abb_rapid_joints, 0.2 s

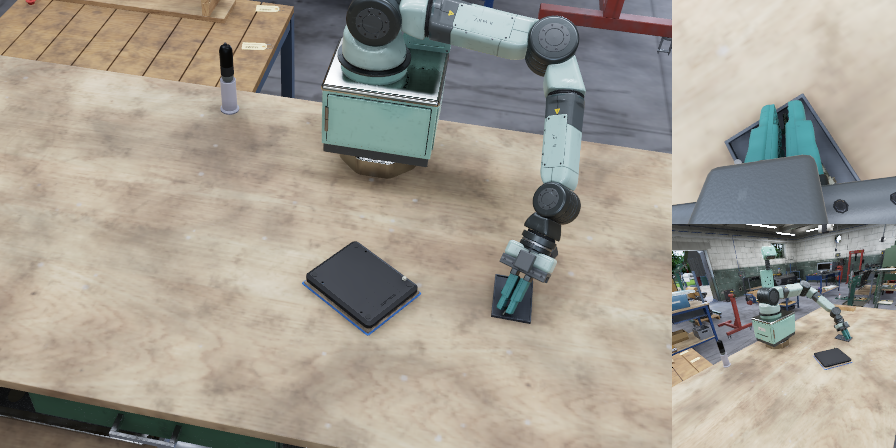R joints -89 88 -55 87 33 23 71, 441 327 21, 63 -27 -73, -40 -92 0, 9. Camera 1547 169 1249, -71 -12 -69, -20 98 3
MoveAbsJ [-88.8,88.2,-54.5,87.2,33.5,23.3,70.5], vmax, fine, tool0;
g_MoveTo 9.1;

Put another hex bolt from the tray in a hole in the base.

MoveAbsJ [-88.4,88.0,-54.1,87.2,33.6,23.0,70.2], vmax, fine, tool0;
g_MoveTo 6.1;
